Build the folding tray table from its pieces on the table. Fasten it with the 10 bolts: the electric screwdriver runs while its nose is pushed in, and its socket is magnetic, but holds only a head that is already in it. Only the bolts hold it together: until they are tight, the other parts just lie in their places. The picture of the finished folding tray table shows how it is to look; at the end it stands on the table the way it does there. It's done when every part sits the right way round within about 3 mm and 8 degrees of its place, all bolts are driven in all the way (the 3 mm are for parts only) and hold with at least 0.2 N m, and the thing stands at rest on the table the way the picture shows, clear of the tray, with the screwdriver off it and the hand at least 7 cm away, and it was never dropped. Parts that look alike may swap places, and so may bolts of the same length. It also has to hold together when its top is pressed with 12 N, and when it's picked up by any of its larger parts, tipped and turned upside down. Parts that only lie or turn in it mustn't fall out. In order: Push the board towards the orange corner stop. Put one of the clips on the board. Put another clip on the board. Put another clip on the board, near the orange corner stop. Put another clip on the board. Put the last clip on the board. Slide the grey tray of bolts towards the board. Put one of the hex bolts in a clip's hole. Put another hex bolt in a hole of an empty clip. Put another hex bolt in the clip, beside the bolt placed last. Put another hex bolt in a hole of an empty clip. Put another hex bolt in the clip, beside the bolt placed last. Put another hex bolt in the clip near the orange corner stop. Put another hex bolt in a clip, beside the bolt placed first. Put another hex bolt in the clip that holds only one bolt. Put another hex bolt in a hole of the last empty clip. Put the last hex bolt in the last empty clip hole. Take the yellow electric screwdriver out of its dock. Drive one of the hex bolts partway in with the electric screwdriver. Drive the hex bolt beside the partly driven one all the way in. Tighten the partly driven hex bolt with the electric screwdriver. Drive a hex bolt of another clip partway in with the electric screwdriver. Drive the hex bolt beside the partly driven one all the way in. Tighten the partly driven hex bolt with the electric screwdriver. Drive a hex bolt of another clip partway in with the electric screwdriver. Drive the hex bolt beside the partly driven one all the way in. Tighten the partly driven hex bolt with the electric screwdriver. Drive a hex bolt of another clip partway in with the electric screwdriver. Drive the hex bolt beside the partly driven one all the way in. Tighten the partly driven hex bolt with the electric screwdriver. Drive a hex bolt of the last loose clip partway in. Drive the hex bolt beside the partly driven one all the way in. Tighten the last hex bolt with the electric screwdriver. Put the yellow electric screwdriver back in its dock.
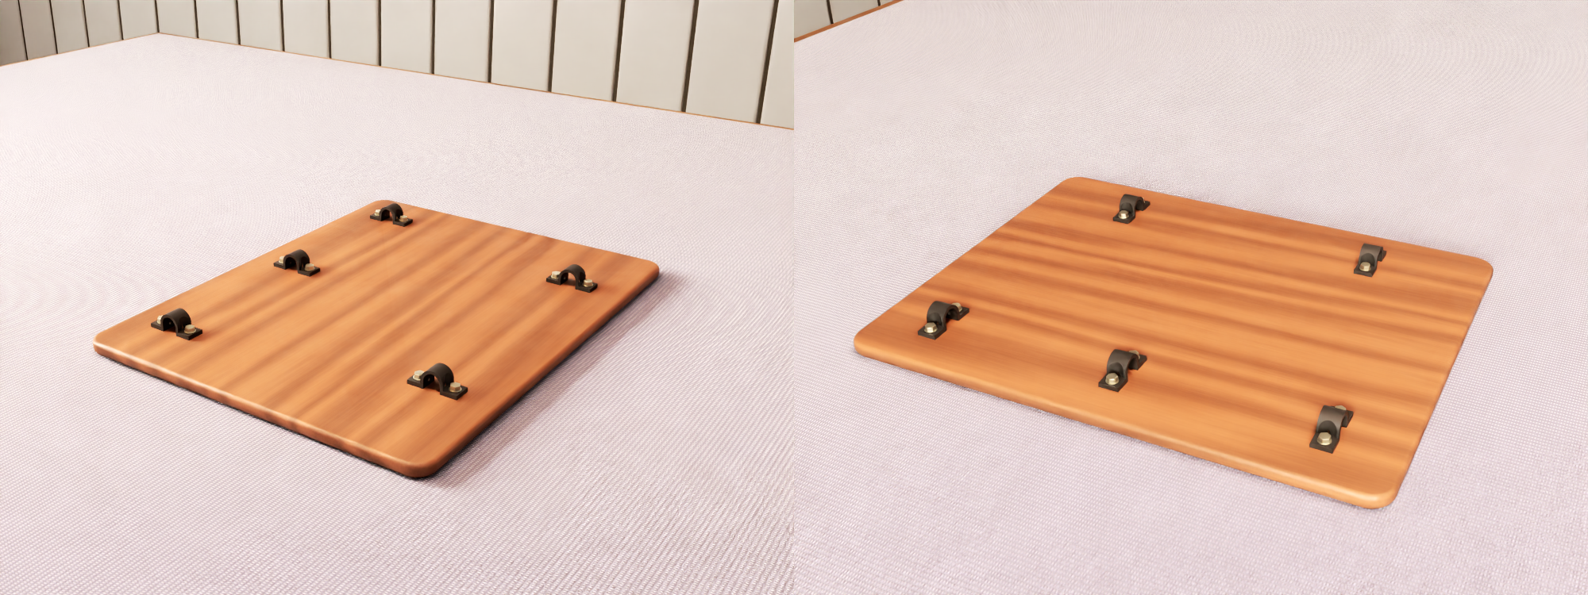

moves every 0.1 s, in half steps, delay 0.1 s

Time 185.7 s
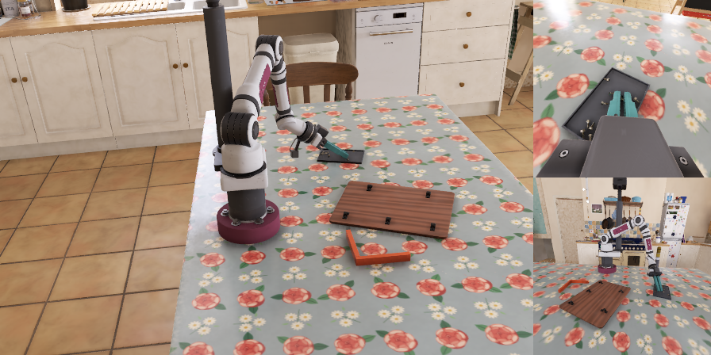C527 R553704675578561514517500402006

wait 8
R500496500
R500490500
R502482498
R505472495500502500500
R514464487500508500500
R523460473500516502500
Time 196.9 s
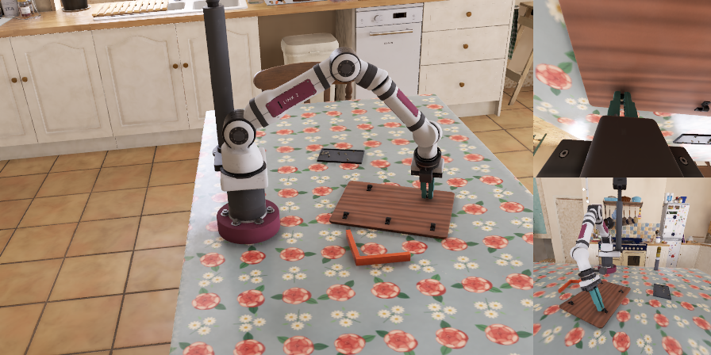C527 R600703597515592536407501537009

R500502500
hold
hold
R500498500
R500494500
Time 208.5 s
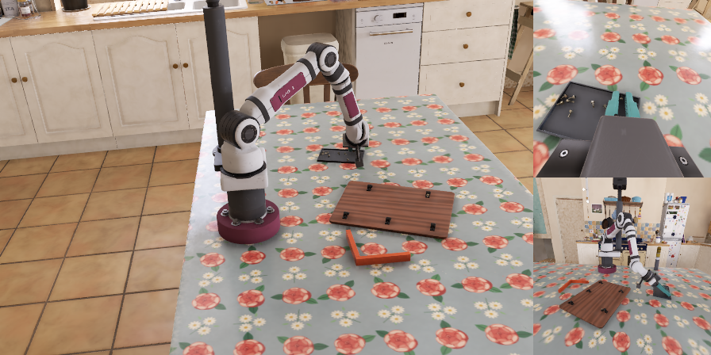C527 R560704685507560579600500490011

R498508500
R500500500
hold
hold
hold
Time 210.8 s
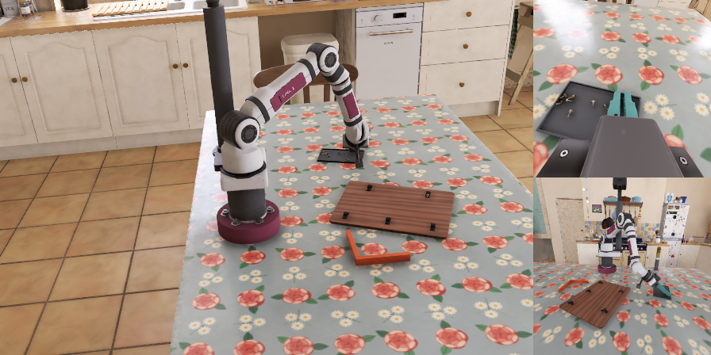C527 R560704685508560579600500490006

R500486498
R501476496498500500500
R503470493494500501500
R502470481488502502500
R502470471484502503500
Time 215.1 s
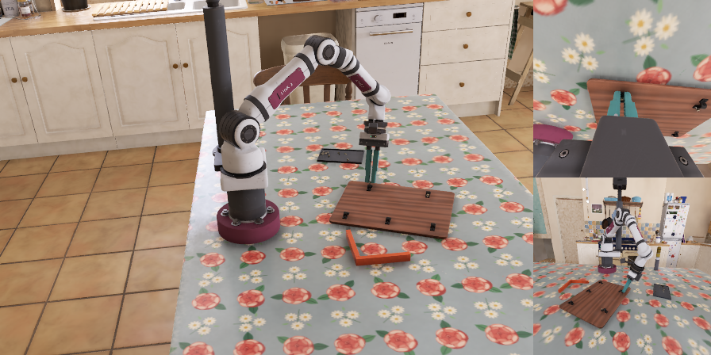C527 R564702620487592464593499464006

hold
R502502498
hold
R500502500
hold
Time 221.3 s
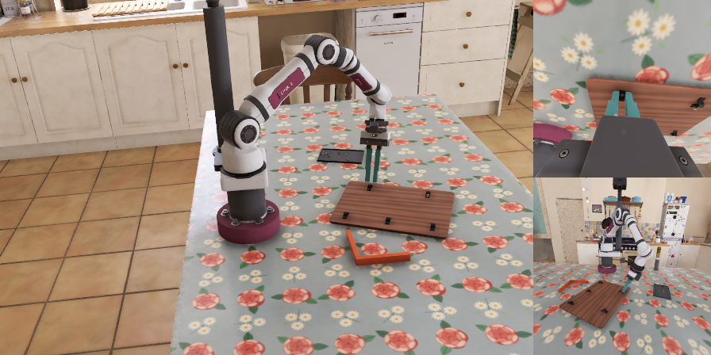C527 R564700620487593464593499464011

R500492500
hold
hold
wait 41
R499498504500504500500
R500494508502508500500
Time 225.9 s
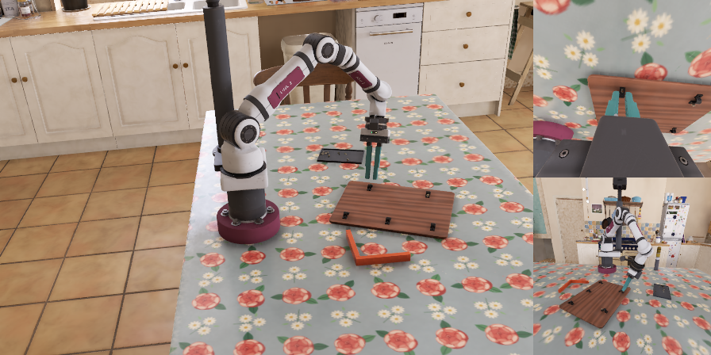C527 R564698620487592464593499464011

R500492518504522497500
R502490532505536495500
R502490549509552494500
R502488561511566492500
R502490569510574490500
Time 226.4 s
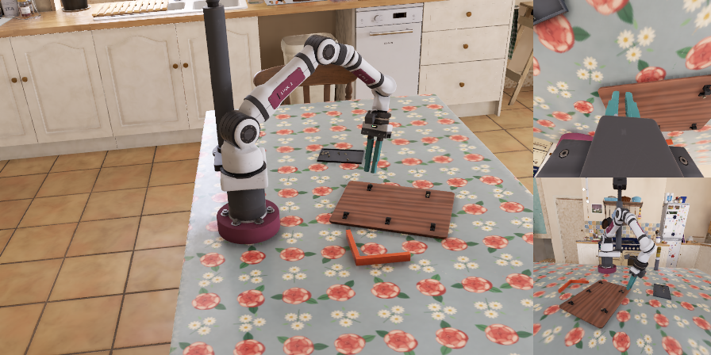C527 R564696630480595476573498432011

R502492571510576490500
R500496571510576488500
R496498568507574486500
R491500567505572487500
R491500565503568487500
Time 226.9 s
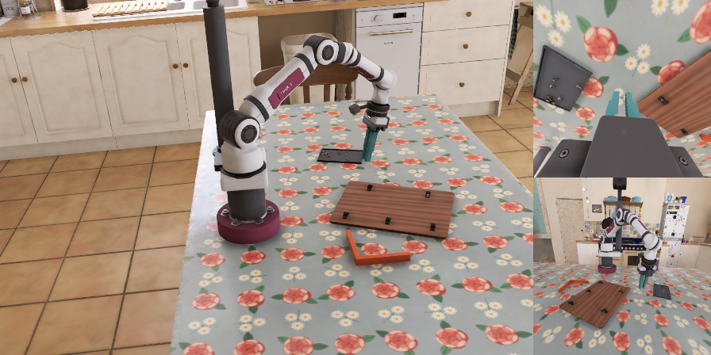C527 R564694648481598496514499401011

R488500564502564489500
R486502562502562489500
R484504560500562488500
R483506559498560488500
R483508559498558490500
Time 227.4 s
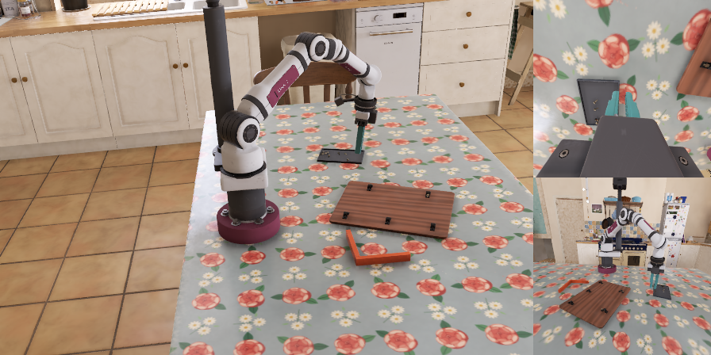C527 R560695663490599503464499407011

R483512557498556490500
R481512555496554493500
R478510551494552493500
R480512543496544493500
R484518532497532495500
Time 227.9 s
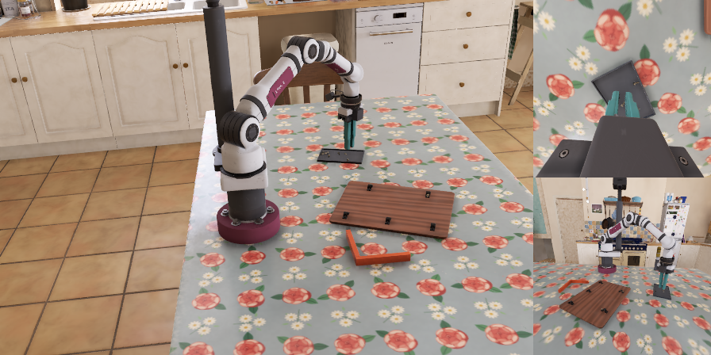C527 R554698678499600501422500438011

R490520520500520498500
R494520511500512498500
R497518505
R498514502
hold
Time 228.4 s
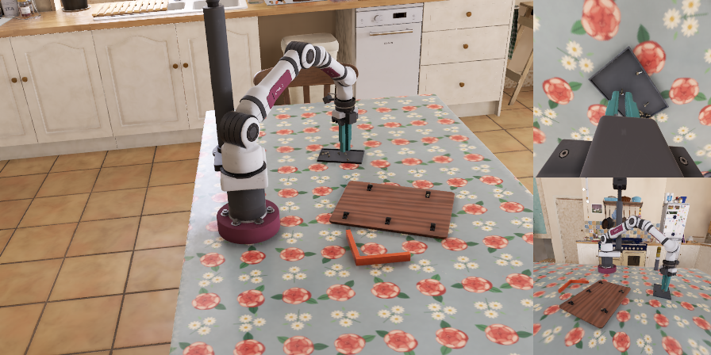C527 R552702681501600500416501446011

R500502500
hold
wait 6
R502502500
R504504499
R504506497
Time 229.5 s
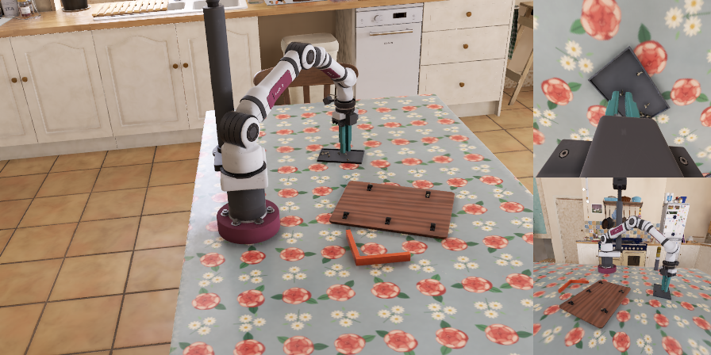C527 R553703681501600500416501446011

R502508498
R500508500
R500508500
R500508500
R500510500
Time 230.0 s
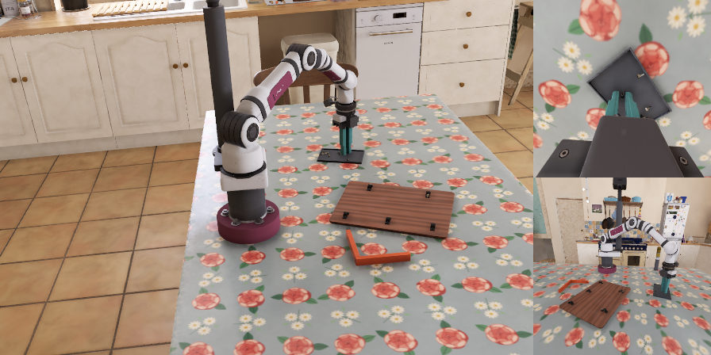C527 R553705680501600500416501446011

hold
R500500500
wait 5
R500500500500500500489
hold
hold
hold
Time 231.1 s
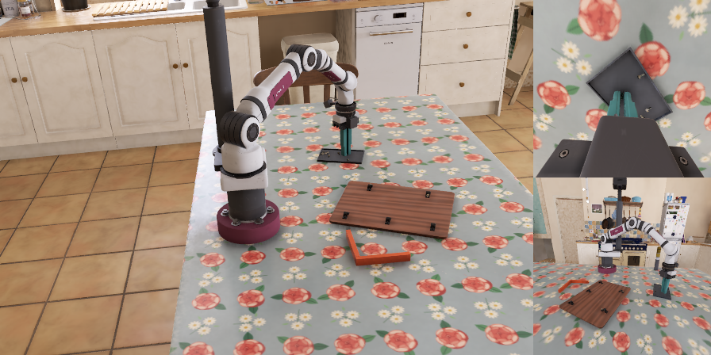C527 R553706680501600500416501446006

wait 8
R498496500
R498492498500494500500
R498490498500486502500
R498490498500472502500
R498492500500458500500
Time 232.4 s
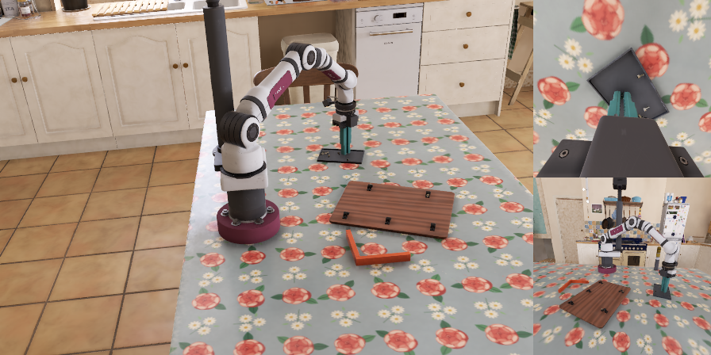C527 R553704680500600501420500440006

R498496500500448500500
R500498500500442500500
R500502500500448500500
R500506502500460500500
R500508502500474500500
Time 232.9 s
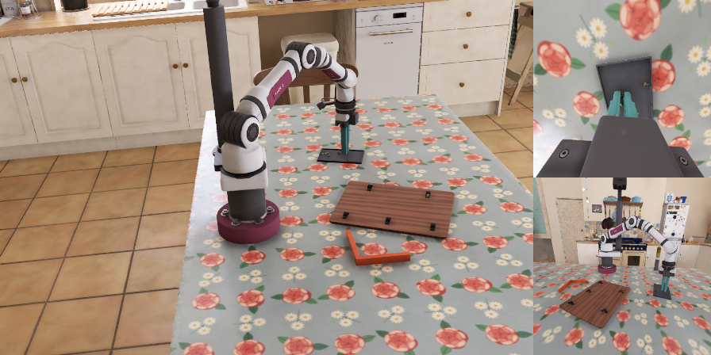C527 R552704680500600501457501410006

R500510500500488500500
R500510500500496500500
R500508500
R500504500
R500502500
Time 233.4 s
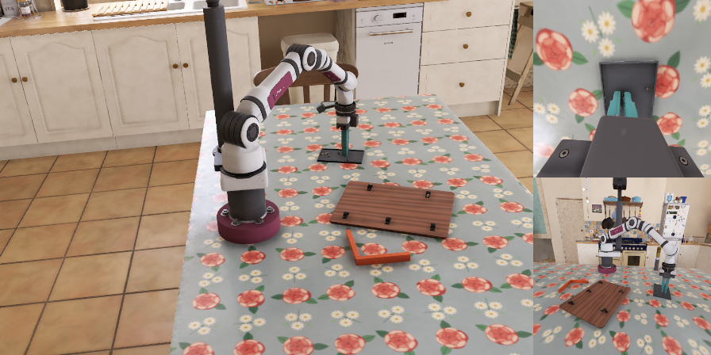C527 R553706680500600501462501407006

hold
hold
hold
R500502500500500500514
R500502500500500500504
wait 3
R500500500
R500496500
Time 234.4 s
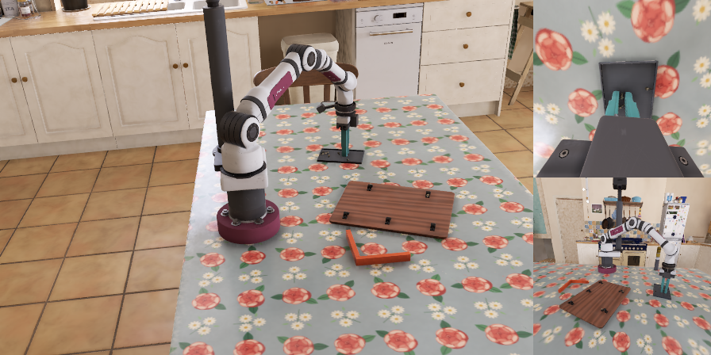C527 R552706680500600500463500407010

R500492502
R500488502
R500488502
R500488500
R500492500
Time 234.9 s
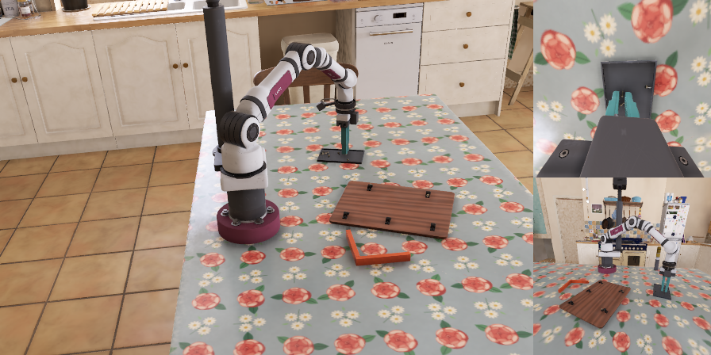C527 R553703681500600501463501407010

hold
hold
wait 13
R500496500
R502490500
R502484498497500495500
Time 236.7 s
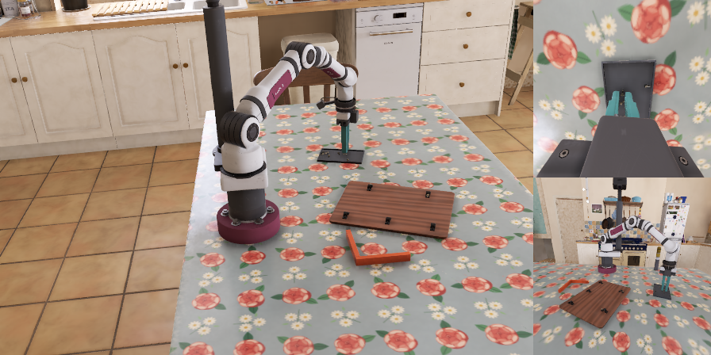C527 R553702681500600501462501407010

R503480495493500487500
R503480493487500476500
R504480491483500467500
R505482493479500455500
R505488495477500449500
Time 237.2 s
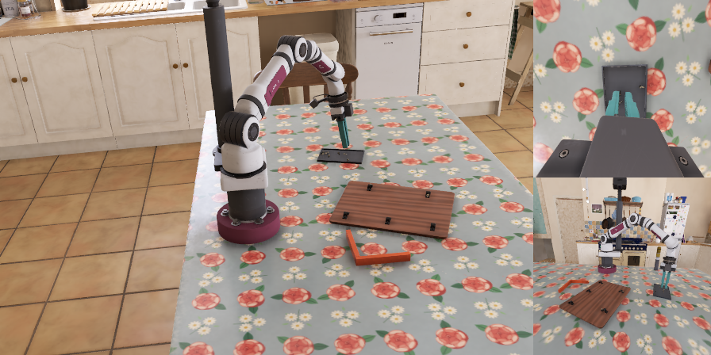C527 R553697679524596489462499407010

R507490496476500444500
R509490496476498442500
R510490498478498443500
R507490503481498449500
R505490505486498460500
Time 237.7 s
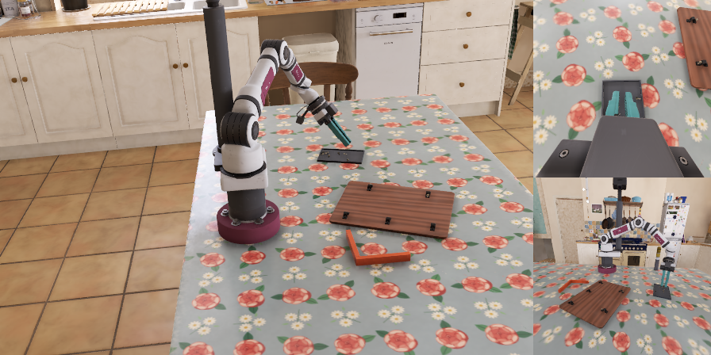C527 R555695678562574474463499407010

R503494504492500473500
R500498502497500484500
hold
hold
hold
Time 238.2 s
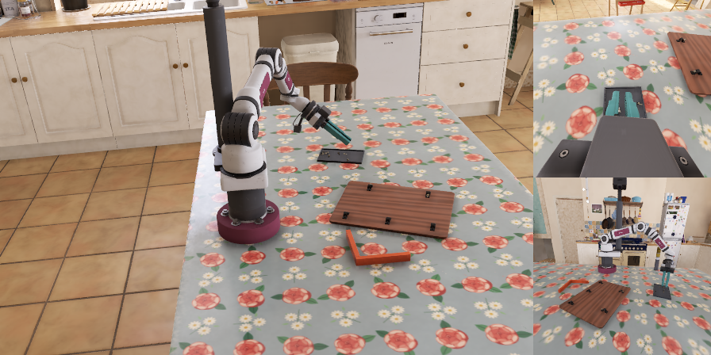C527 R555694679574561471463501407010

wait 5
R498504500
R498508500
R496510503
R496510503
R496512503
R496512503
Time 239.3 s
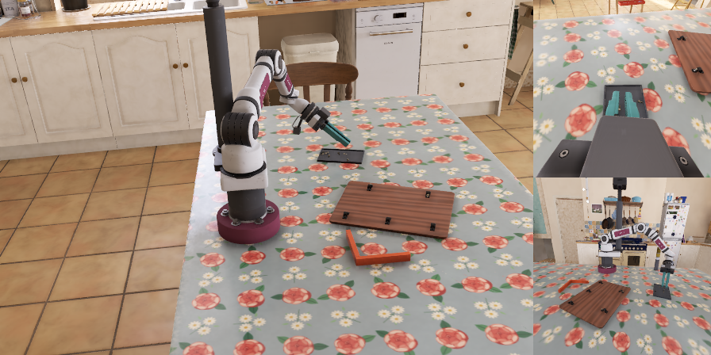C527 R555696679574561471463501407010

R495510503
R494510501
R496510501
R496510501
R495510503
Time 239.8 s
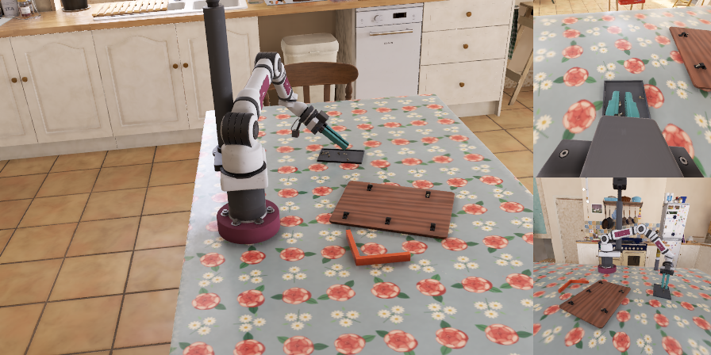C527 R554699680574561471463501407010

R495512503
R498512500
R500512500
R502512500498500500500
R500510502
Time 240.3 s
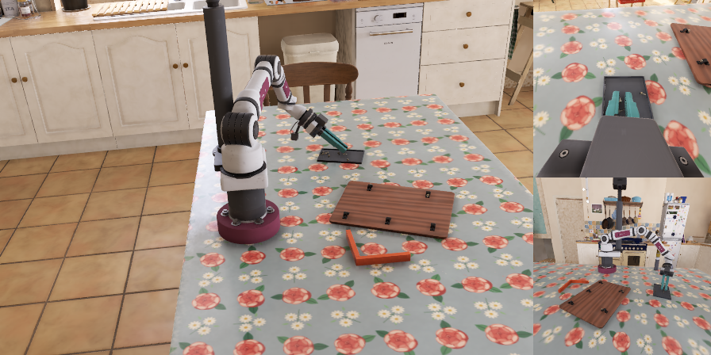C527 R553702680574561471463501407010

R500508500
R500508500
R500508500
R500508500
R498508500
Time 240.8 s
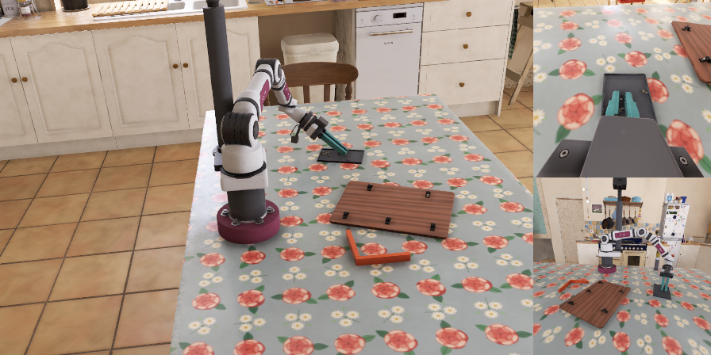C527 R553704680574561471463500407010

R500500500
hold
hold
hold
hold
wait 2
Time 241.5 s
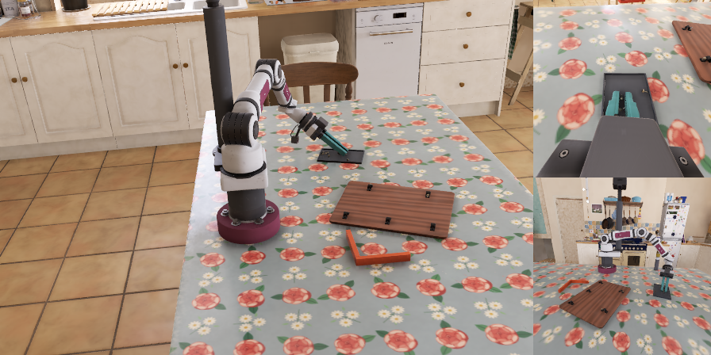C527 R553704680574561471463500407010

hold
hold
hold
R498500500
R496500501
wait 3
R498502500
R498506500
R500500500
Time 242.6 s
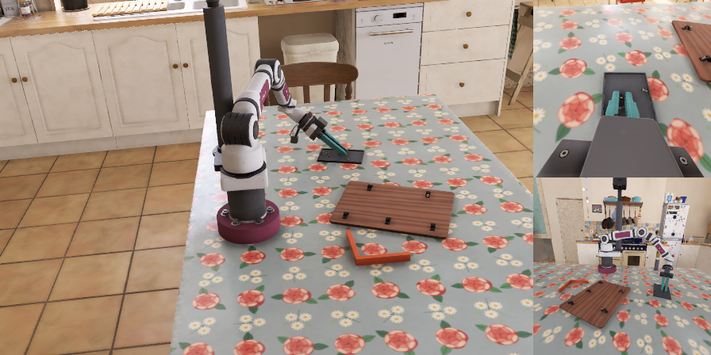C527 R552704680574561471463500407010

hold
hold
hold
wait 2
R500500500500500500490
hold
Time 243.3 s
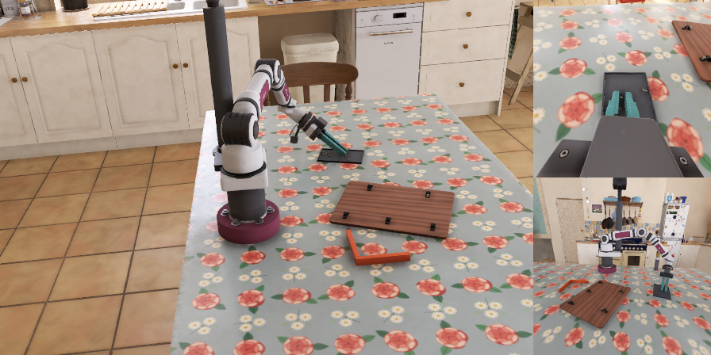C527 R552704680574561471463500407010

hold
hold
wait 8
R500498500
R500494500
R502486500
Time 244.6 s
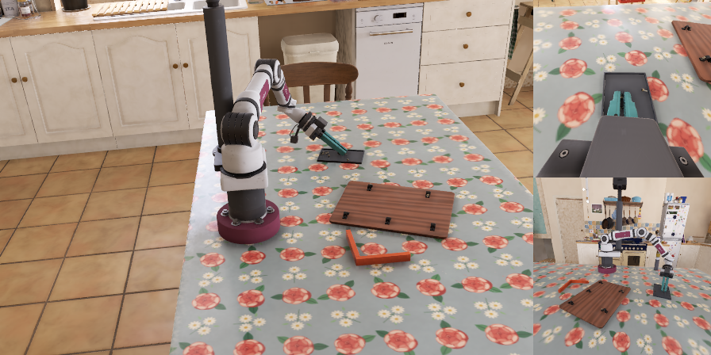C527 R552704680574561471463500407006

R502476500500502502500
R506468491503508505500
R512468471507518513500
R519472451510528520500
R522480430518542529500
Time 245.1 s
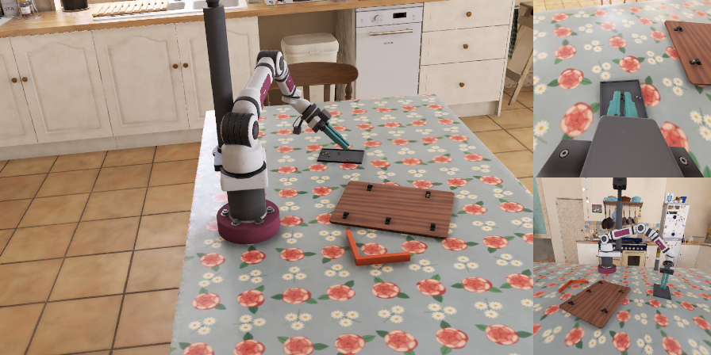C527 R555697675565568466453501412006

R528486415526552536500
R528492407532558538500
R526494405536560538500
R520498406540562535500
R512500408545562530500
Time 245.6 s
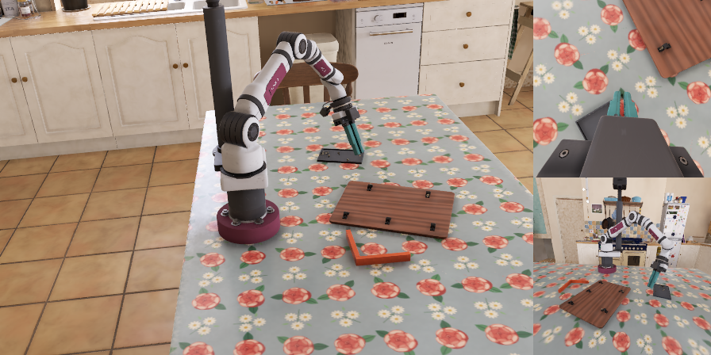C527 R561694654525591467419501441006

R506500411548560523500
R503498416546558517500
R500500420545556511500
R499502427542552508500
R497500433539548502500
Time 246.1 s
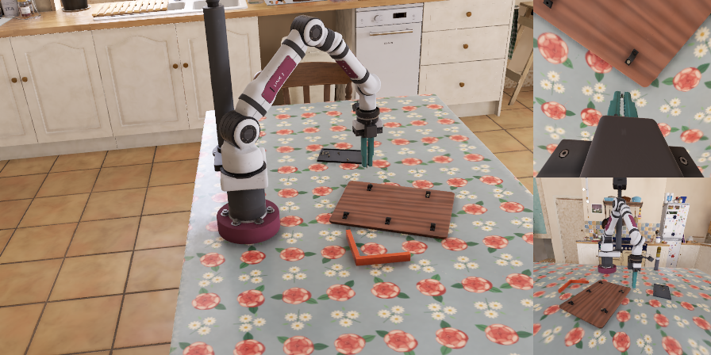C527 R563694630500600507400500496006

R496500442533542499500
R494502450528536496500
R494504458524530497500
R493508465520526496500
R494510473515522495500
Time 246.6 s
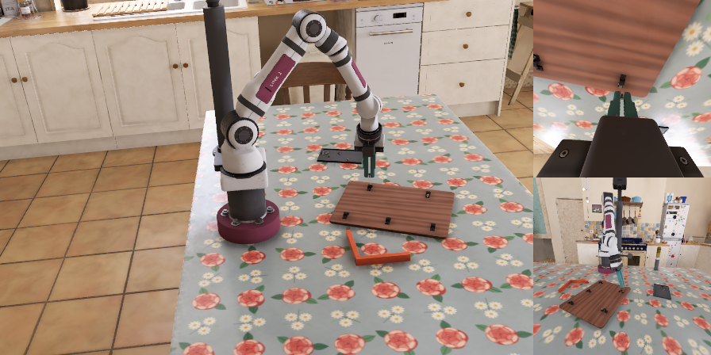C527 R562695617507595529403500525006

R495514476511518496500
R496516482507512496500
R500518488504508497500
R500518492
R501514496
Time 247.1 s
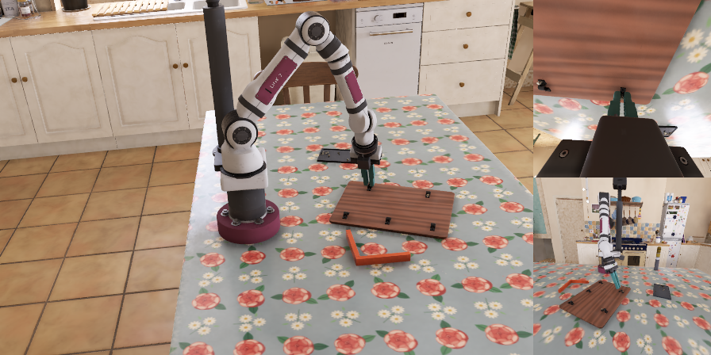C527 R561699612514593535407500537006

R500510500
hold
hold
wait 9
R500502502
hold
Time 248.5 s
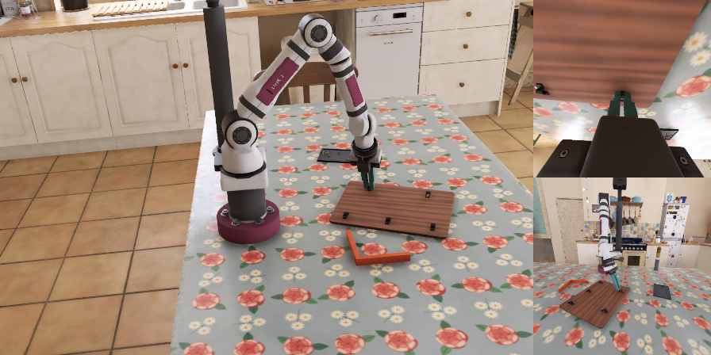C527 R561701612514593535407500537006

R498502502
R498502500
R498502500
R500502502
R500502502
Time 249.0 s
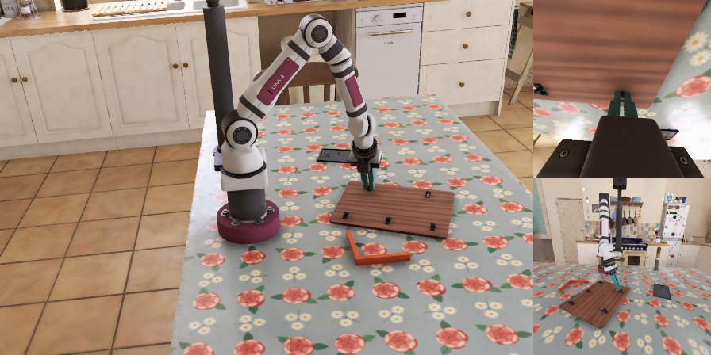C527 R561701612514593535407500537006

hold
R498502500
R498502502
R498502502
R500502502
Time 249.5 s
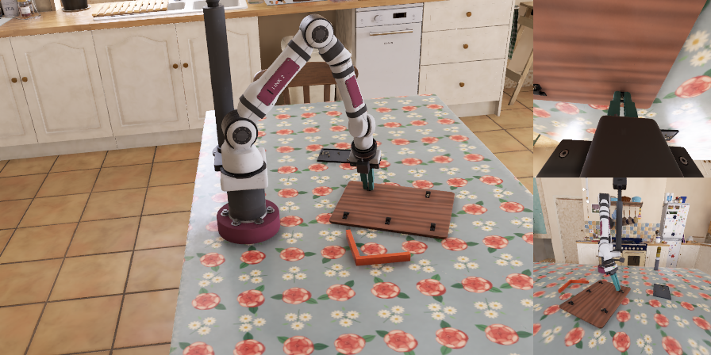C527 R561702613514593535407500537006

hold
R500502500
hold
hold
hold
